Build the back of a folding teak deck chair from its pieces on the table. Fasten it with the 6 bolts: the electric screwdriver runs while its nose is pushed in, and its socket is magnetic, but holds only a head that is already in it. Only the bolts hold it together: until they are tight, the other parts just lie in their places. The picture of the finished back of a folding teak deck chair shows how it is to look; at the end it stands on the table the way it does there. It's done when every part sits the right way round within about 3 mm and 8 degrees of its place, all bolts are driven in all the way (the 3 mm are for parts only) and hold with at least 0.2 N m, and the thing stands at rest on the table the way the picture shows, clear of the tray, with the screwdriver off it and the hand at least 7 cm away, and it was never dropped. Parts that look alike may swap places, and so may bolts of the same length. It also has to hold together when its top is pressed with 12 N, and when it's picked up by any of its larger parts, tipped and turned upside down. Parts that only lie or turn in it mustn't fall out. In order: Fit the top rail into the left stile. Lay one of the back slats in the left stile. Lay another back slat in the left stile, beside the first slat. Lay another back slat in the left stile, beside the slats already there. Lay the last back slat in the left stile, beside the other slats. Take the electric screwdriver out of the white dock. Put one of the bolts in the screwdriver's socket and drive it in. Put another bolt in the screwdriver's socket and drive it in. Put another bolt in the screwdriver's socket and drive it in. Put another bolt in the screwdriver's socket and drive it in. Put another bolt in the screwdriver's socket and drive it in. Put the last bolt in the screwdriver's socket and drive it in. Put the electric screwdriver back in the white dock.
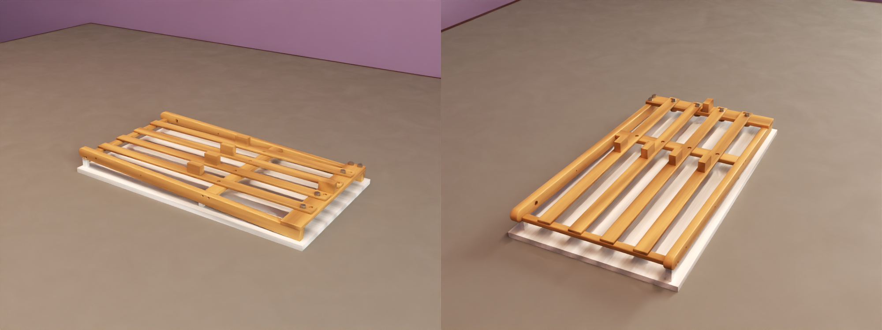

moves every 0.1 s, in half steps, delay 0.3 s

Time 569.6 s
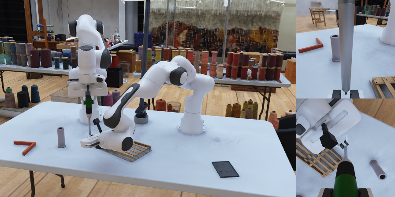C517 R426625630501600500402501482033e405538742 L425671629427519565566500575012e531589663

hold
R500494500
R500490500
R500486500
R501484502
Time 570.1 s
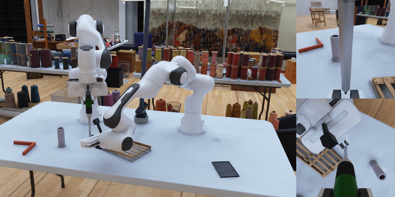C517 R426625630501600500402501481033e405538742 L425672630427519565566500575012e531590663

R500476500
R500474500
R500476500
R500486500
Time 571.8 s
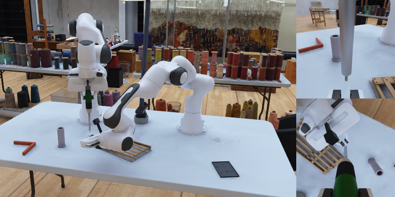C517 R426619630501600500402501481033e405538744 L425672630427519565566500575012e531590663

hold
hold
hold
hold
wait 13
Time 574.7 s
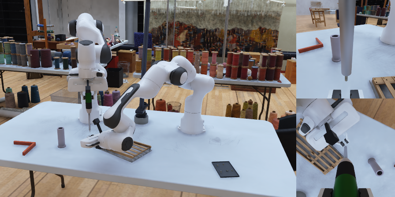C517 R426619630501600500402501481033e405538744 L425672630427519565566500575012e531590663

hold
hold
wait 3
R500502504 L505498496
R499508513 L516496485
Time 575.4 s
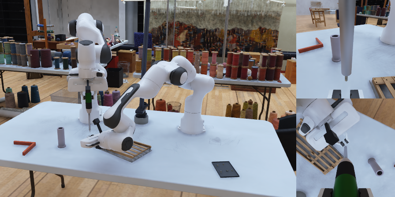C517 R426619630501600500402501481033e405538744 L425672630427519565566500575012e531590663

R500518528 L537494473
R500530543 L562496467501500497500
R500542560 L584500467501498491500
R501552573 L598504477502498482500
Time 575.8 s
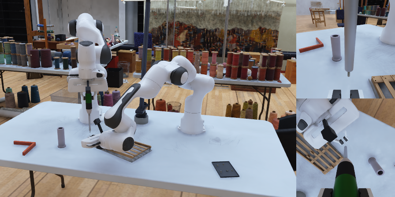C517 R426620632501600500402501481033e405538745 L428671628427519565566500575012e531589663

R503554578 L602506481502496473500
R502556577 L600508487504494466500
R499556569e483498533 L595508491505492464500e516448524
R499554558 L592506494504492462500
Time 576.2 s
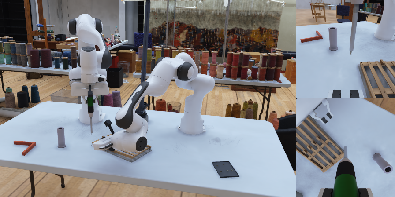C517 R426630645501600500402501481033e402536753 L445671622427525564565494576012e538583661

R499546541 L591508497503490463500
R502530521 L592506494503488463500
R500518506 L594506493503488463500
R501510502 L593506491501488463500
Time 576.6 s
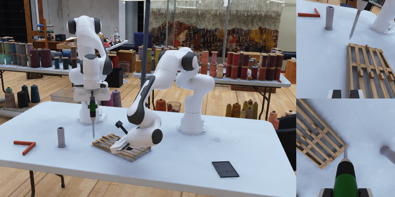C517 R426642658501600500402501481033e399536760 L465673620431541560555475580012e542572666

R500506500 L593508491501486463500
R499504498 L591508492501484463500
R499504498 L591510492499482464500
L591510492499482464500
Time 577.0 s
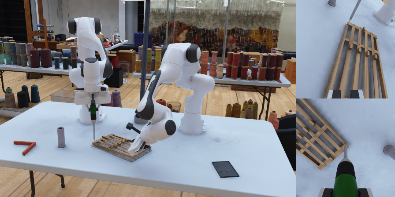C517 R426646660501600500402501481033e400536759 L485674618438557554539462584012e547564671

L593510491499480464500
L591510490498480467500
L591512490496480467500
L591510492496478467500
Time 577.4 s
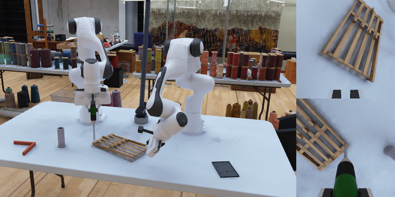C517 R426647660501600500402501481033e400536758 L504677616447571546516455588012e551557676

L591506492496476467500
L589506491494476468500
L588508489493476471500
L590510488493476471500
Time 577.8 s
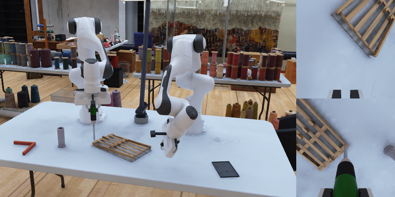C517 R426647660501600500402501481033e400536758 L524679614458583537491456589012e554553680

L593510490493474471500
L591508492491474471500e503492514
L592508494490472474500
L590508495488472475500
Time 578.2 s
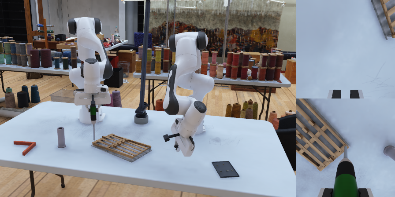C517 R426647660501600500402501481033e400536758 L543680612470592527467464587012e557550683

L591510492488472475500
L591508490486472475500
L594508489487472477500
L598508492486472480500
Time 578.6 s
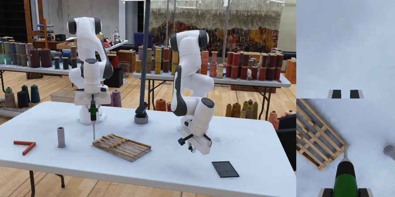C517 R426647660501600500402501481033e400536758 L562682611483597515444478580012e559548685

L600514491486476482500
L596520493490484487500
L575526494494492491500
L543532496
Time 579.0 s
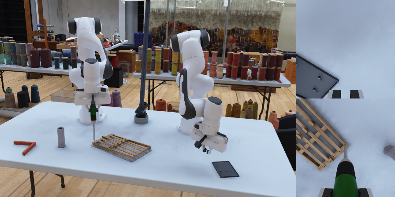C517 R426647660501600500402501481033e400536758 L582684609496600503427495568012e560548684

L516530498
hold
hold
L500500500
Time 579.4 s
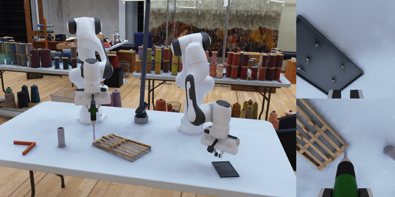C517 R426647660501600500402501481033e400536758 L595689608501600500423501564012e561552678

hold
hold
hold
hold
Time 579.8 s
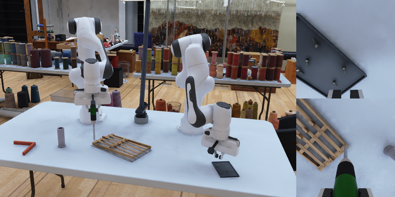C517 R426647660501600500402501481033e400536758 L596690608501600499423501564012e561553676

hold
hold
hold
hold
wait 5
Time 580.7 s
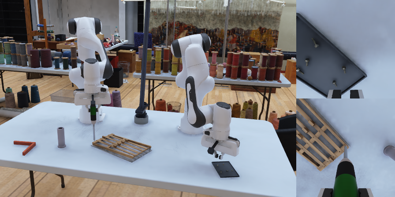C517 R426647660501600500402501481033e400536758 L596690608501600499423501564012e561553676

hold
hold
hold
hold
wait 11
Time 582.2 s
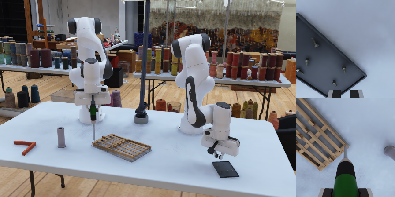C517 R426647660501600500402501481033e400536758 L596690608501600499423501564012e561553676

hold
hold
hold
hold
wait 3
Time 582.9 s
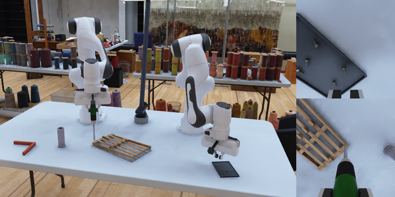C517 R426647660501600500402501481033e400536758 L596690608501600499423501564012e561553676

hold
hold
hold
hold
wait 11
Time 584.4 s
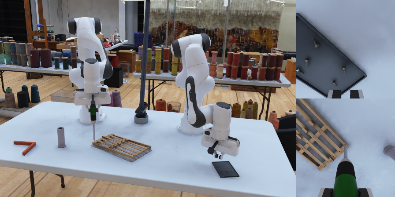C517 R426647660501600500402501481033e400536758 L596690608501600499423501564012e561553676

hold
hold
hold
hold
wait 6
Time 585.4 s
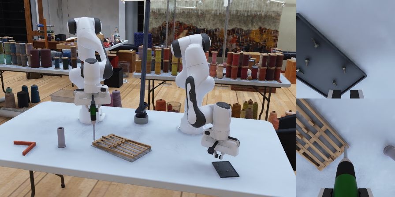C517 R426647660501600500402501481033e400536758 L596690608501600499423501564012e561553676

hold
hold
hold
hold
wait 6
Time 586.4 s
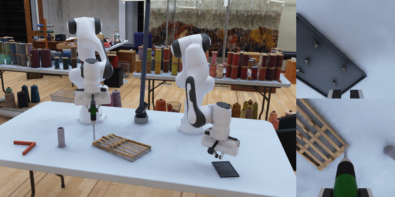C517 R426647660501600500402501481033e400536758 L596690608501600499423501564012e561553676

hold
hold
hold
hold
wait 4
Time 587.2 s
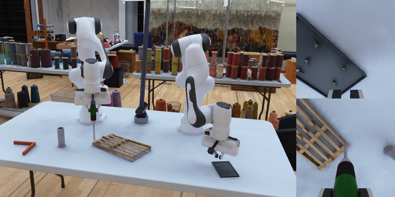C517 R426647660501600500402501481033e400536758 L596690608501600499423501564012e561553676

hold
hold
hold
hold
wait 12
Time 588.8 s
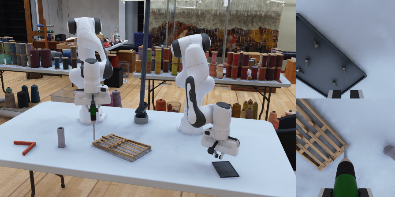C517 R426647660501600500402501481033e400536758 L596690608501600500423501564012e561553676

hold
hold
hold
hold
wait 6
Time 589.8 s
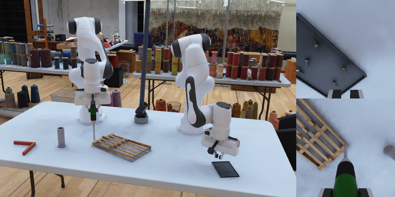C517 R426647660501600500402501481033e400536758 L596690608501600499423501564012e561553676

hold
hold
hold
hold
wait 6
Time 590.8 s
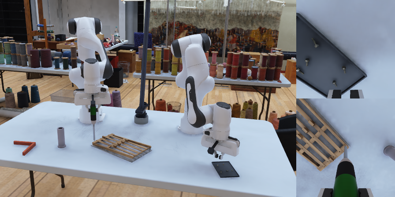C517 R426647660501600500402501481033e400536758 L596690608501600499423501564012e561553676

hold
hold
hold
hold
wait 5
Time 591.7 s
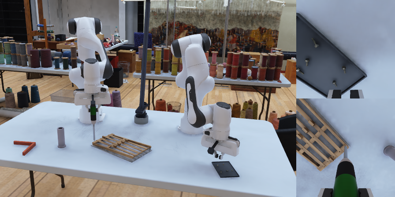C517 R426647660501600500402501481033e400536758 L596690608501600499423501564012e561553676

hold
hold
hold
hold
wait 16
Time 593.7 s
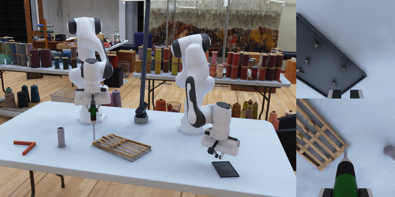C517 R426647660501600500402501481033e400536758 L596690608501600499423501564012e561553676

hold
hold
hold
hold
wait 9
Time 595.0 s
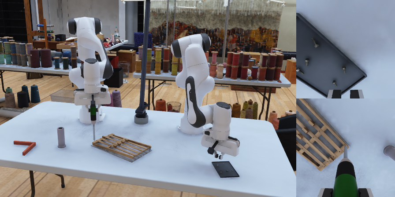C517 R426647660501600500402501481033e400536758 L596690608501600499423501564012e561553676

hold
hold
hold
hold
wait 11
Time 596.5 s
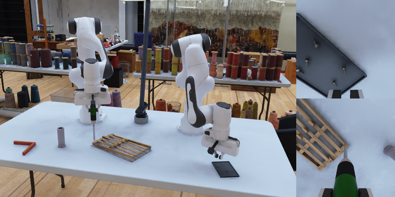C517 R426647660501600500402501481033e400536758 L596690608501600499423501564012e561553676

hold
hold
hold
hold
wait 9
